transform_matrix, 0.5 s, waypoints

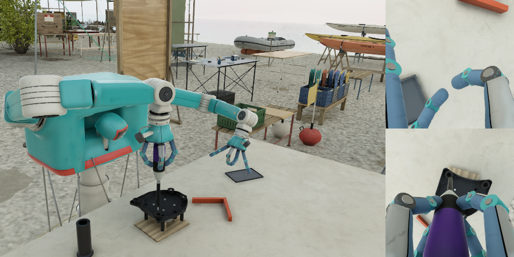R 443 -82 266, 1 0 -100, -80 60 -1, 28, tips 0 -22 120, 20 0 119, 0 19 119, -21 0 120. L 409 393 89, -5 -45 -89, 9 -89 45, 11, tips 0 12 111, 90 0 114, 0 -12 111, -96 0 109. Base. Camera 1049 -732 675, -57 76 -32, 79 61 5
right matrix: -0.598 -0.801 0.009 0.443 -0.801 0.598 0.003 -0.082 -0.008 -0.005 -1.000 0.266; gripper: 0.028; thumb: 0.000 -0.022 0.120; index: 0.020 0.000 0.119; middle: 0.000 0.019 0.119; ring: -0.021 0.000 0.120
left matrix: 0.994 0.093 -0.049 0.409 0.061 -0.890 -0.452 0.393 -0.086 0.446 -0.891 0.089; gripper: 0.011; thumb: 0.000 0.012 0.111; index: 0.090 0.000 0.114; middle: 0.000 -0.012 0.111; ring: -0.096 0.000 0.109
base: 0.000 0.000 0.000

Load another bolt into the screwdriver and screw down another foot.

right matrix: -0.601 -0.799 0.013 0.444 -0.799 0.601 -0.002 -0.086 -0.006 -0.012 -1.000 0.260; gripper: 0.013; thumb: 0.000 0.002 0.105; index: -0.014 -0.004 0.093; middle: -0.001 -0.012 0.097; ring: 0.014 -0.004 0.094
left matrix: 0.738 -0.674 -0.036 0.420 -0.668 -0.722 -0.177 0.484 0.093 0.155 -0.983 0.064; thumb: 0.000 0.013 0.111; index: 0.094 0.000 0.110
